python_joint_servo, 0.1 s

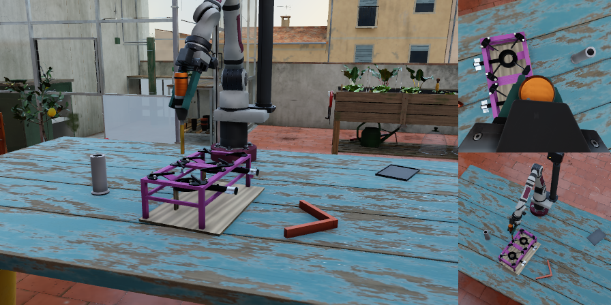R joints -1 9 112 -29 43 25, 428 -34 248, 41 -17 -90, -39 -92 0, 35. Camera 1343 339 364, -94 -25 -24, -26 97 1
arm.servo_j([-0.025, 0.149, 1.955, -0.506, 0.749, 0.439])
arm.gripper.move(0.035)

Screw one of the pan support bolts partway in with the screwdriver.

arm.servo_j([-0.029, 0.150, 1.964, -0.508, 0.740, 0.450])
arm.gripper.move(0.025)
